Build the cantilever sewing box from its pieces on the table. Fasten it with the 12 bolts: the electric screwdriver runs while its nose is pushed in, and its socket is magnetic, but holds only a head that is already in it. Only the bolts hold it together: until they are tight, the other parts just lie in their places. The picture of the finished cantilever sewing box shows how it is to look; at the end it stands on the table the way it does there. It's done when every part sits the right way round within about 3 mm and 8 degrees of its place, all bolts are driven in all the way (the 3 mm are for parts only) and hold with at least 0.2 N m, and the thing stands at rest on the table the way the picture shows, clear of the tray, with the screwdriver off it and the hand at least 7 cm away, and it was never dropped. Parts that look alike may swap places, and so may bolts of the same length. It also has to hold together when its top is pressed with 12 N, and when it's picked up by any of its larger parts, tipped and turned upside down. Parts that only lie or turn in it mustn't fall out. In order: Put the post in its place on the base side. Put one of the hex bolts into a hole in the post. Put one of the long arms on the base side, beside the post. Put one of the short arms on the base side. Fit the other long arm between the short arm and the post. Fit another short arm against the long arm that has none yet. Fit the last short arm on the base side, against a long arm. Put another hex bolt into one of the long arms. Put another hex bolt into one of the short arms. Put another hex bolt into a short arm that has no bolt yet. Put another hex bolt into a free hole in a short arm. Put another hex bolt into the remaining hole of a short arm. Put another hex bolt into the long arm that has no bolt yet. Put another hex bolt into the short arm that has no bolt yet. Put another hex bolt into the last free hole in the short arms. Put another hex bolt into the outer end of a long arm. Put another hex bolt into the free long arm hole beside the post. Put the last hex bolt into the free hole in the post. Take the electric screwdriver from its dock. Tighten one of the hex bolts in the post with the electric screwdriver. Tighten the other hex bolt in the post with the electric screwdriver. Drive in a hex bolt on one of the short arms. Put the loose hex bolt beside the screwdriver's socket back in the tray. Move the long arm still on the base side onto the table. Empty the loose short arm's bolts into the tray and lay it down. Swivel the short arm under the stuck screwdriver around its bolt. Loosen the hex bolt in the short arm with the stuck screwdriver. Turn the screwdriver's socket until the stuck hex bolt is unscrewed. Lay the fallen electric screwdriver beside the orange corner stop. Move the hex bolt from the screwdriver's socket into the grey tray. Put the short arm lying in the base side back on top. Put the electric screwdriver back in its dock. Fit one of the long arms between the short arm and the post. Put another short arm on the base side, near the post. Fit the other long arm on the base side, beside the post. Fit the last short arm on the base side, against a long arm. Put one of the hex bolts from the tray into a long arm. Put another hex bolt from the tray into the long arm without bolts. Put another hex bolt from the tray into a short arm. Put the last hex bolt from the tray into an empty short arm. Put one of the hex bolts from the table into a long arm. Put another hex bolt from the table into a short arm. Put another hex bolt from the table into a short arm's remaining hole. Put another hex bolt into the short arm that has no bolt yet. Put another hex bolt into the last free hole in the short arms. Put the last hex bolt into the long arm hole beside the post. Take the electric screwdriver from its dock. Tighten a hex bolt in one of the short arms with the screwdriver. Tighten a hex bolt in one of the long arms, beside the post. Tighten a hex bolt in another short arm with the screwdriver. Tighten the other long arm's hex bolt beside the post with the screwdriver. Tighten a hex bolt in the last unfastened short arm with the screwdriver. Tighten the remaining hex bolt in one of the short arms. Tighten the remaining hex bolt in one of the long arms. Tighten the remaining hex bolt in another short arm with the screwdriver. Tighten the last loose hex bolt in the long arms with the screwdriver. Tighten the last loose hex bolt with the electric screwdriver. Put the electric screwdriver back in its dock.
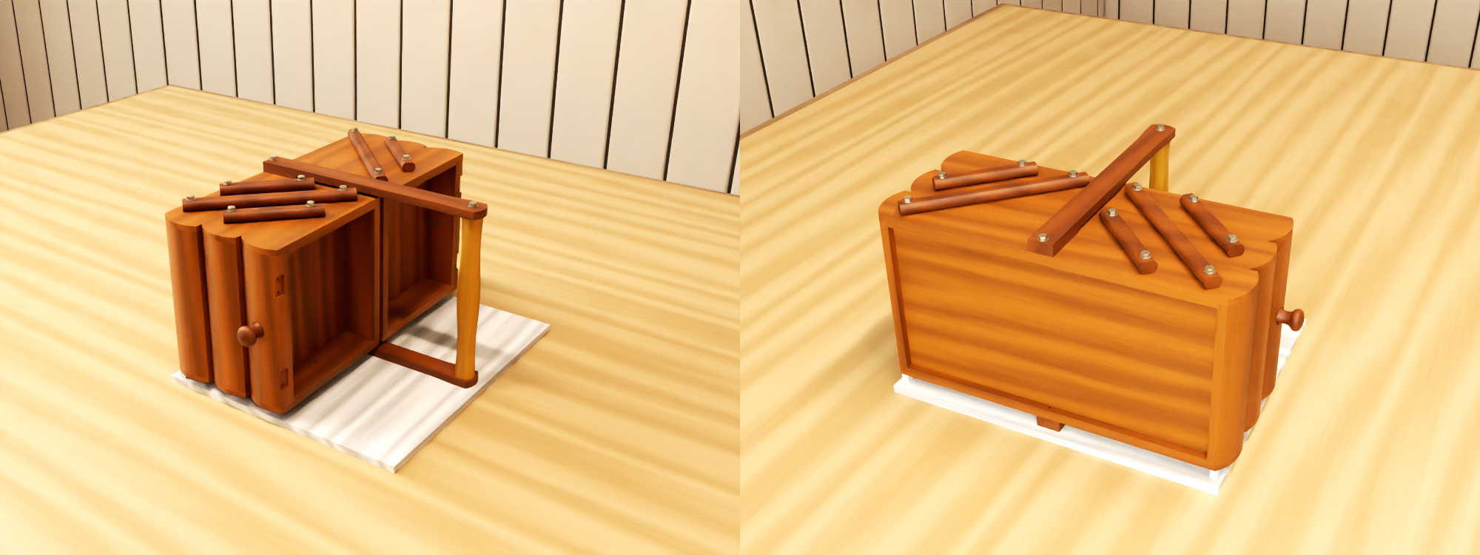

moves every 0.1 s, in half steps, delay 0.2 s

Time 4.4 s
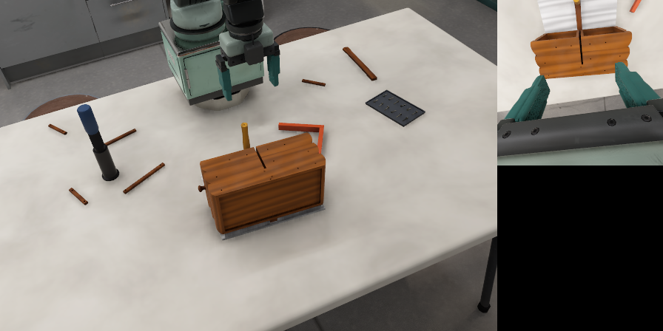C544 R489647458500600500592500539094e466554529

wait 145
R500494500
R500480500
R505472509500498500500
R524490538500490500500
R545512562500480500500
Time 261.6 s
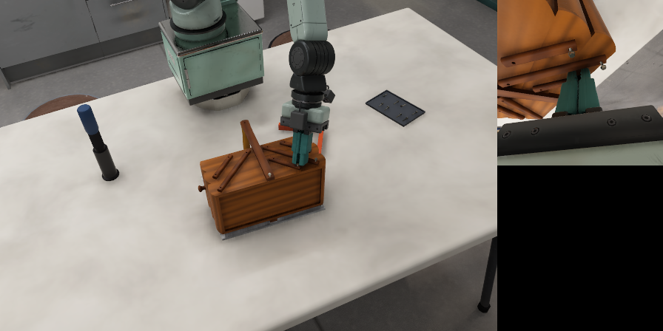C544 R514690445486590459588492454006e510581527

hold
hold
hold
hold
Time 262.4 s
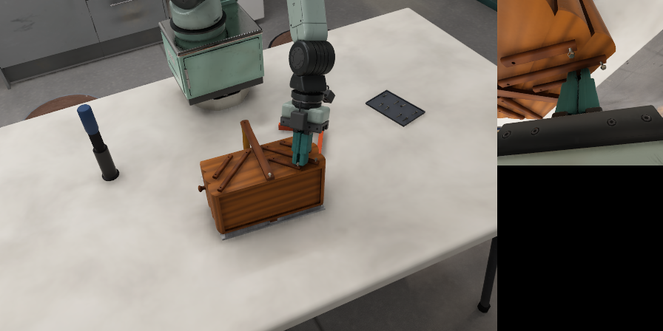C544 R514690445486590459588492454006e510581527

hold
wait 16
R500500500500500500514
R500500500500500500507
hold
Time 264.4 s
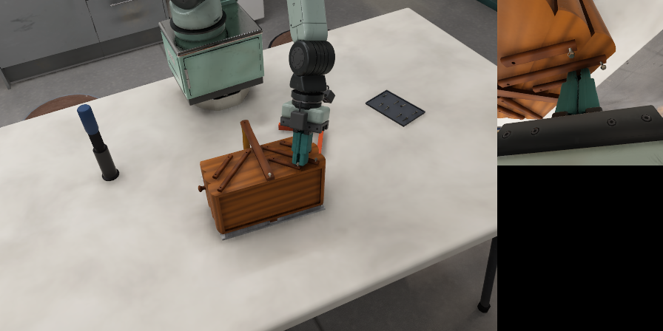C544 R514690445486590459588492454008e510581527

hold
R500490500
R501472501
R512460519506502497500
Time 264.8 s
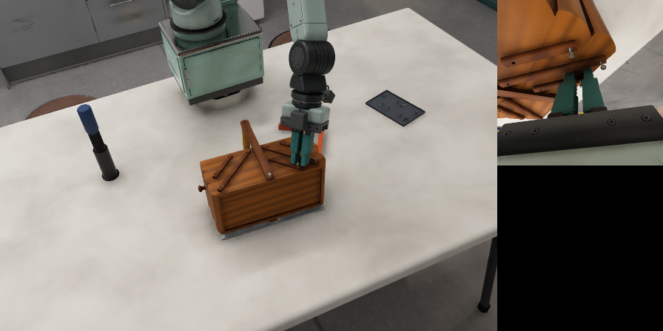C544 R514689445486590459588492454013e510580527

R531456548514504492500
R550464571523506487515
R559480584529508484500
R562498590530508483500
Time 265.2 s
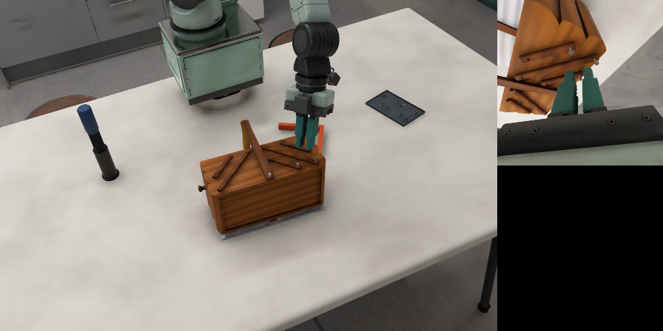C544 R520680454491595469587492451013e506572532

R565512593530508483500
R565524596530508483500
R563532591530508483500
R562538590529508481500
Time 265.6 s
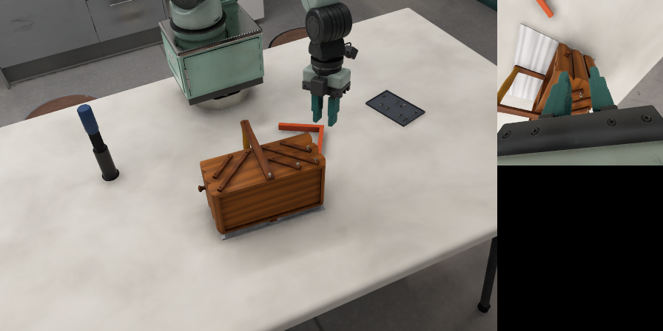C544 R532681472500599488583493445028e503570533

R559542587527506483500
R559542584527506483500
R561540586528506480500
R562540590528506480500
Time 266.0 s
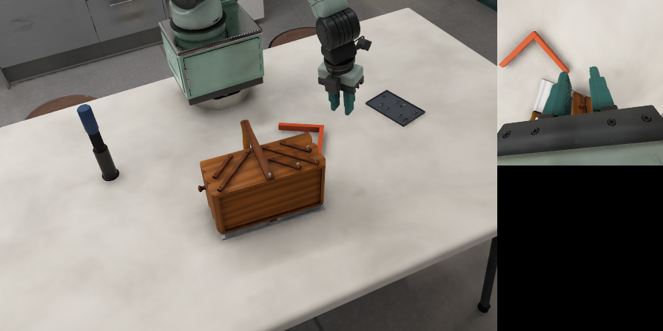C544 R547691493514598511579495438028e504572530

R561538588528508480500
R562538587528508480500
R561538583525506480500
R564540586525506480500
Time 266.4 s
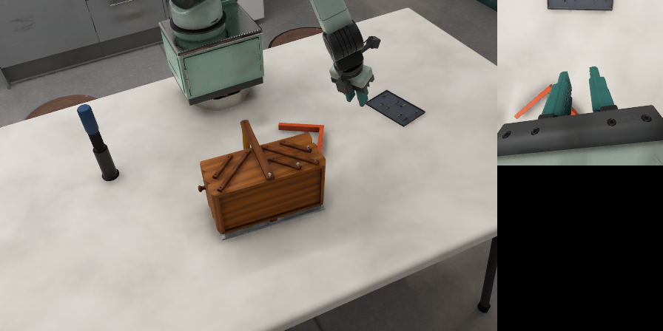C544 R560699513529591529575497434028e505578523

R562538584523506478500
R561538583525506477500
R560536581525506477500
R560536581523506478500
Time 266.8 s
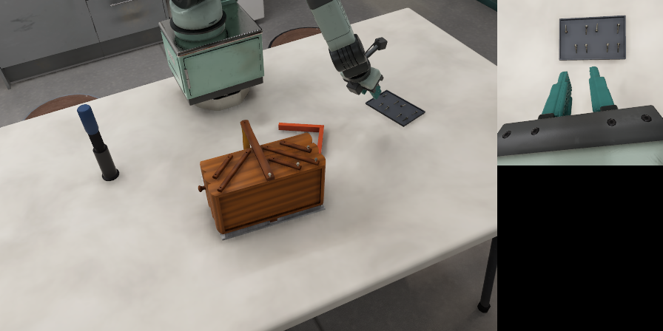C544 R573707532544578544572499430028e506591512

R557534578522506480500
R550532568519506479500e493610452
R541534552515506484500
R524532532509502489500
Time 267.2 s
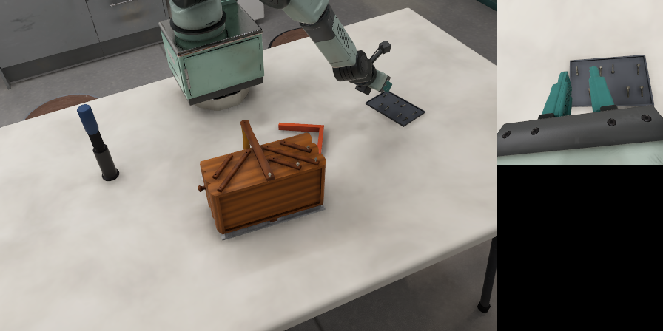C544 R586715549557562554569500427028e506613500

R511528512
R501522501
hold
hold
